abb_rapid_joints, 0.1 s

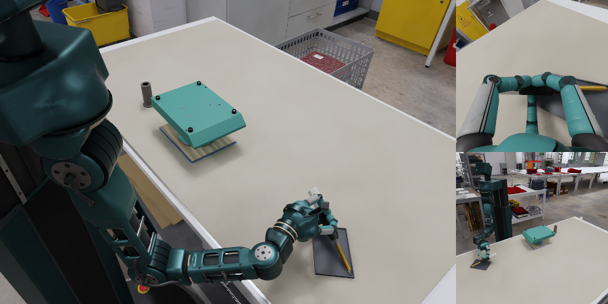R joints -16 5 100 91 -57 69, 510 298 79, 58 71 -40, 26 -63 -73, 16, tips 0 -9 144, 6 4 144, -29 17 153. Torso joints 546. Base. Camera 450 -329 813, -25 70 -67, 94 34 1
MoveAbsJ [-15.9,5.2,100.4,91.2,-56.6,68.7], vmax, fine, tool0;
g_MoveTo 16.1;
Set_thumb [0.0,-8.7,143.8];
Set_index [6.3,3.6,143.8];
Set_middle [-28.7,16.6,152.8];
Set_torso [545.8];
Set_base [0.0,0.0,0.0];

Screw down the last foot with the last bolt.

MoveAbsJ [-15.5,8.4,102.5,82.9,-61.4,81.4], vmax, fine, tool0;
g_MoveTo 1.5;
Set_thumb [0.0,-3.9,141.0];
Set_index [-6.6,-3.3,134.0];
Set_middle [10.3,-5.4,128.8];
Set_base [-0.1,0.0,0.0];
